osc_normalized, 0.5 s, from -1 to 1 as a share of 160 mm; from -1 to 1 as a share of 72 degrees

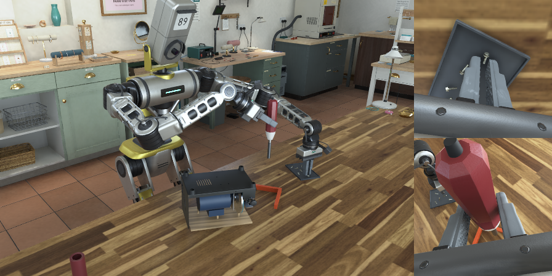R 516 131 1092, 42 71 -57, 86 -51 0, 33. L 499 435 780, 0 -1 -100, -21 -98 0, 9. Base. Camera 1279 -859 1531, -69 62 -38, 67 75 0

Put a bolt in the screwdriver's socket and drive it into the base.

[0.000, 0.000, 0.000, 0.000, 0.000, 0.000, 0.57, -0.002, -0.006, -0.031, 0.003, 0.000, 0.002, 0.86, 0.000, 0.000, 0.000]
